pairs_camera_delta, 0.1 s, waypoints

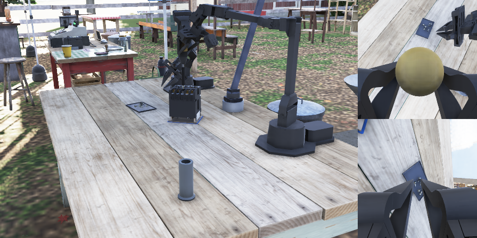R -72 -161 1797, -65 76 -3, -72 -63 -27, 12. L 16 -274 1538, -41 70 58, 62 -26 74, 35. Camera 525, -2 -95 -31

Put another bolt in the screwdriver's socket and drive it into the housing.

R: position x=-8 y=+5 z=+6 rotation rx=-3.5 ry=+9.1 rz=-1.4 grip=+3 | L: position x=+0 y=+0 z=+0 rotation rx=+0.1 ry=+0.8 rz=+0.4 grip=-10
